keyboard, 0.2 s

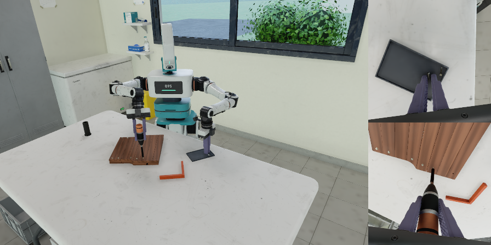R -274 704 1272, 6 84 -54, 99 1 12, 36. L 102 859 1362, 0 100 0, 55 0 83, 10. Base. Camera 875, -2 44 90, 100 4 0

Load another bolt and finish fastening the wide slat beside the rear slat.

R> f3 x36 L> x4
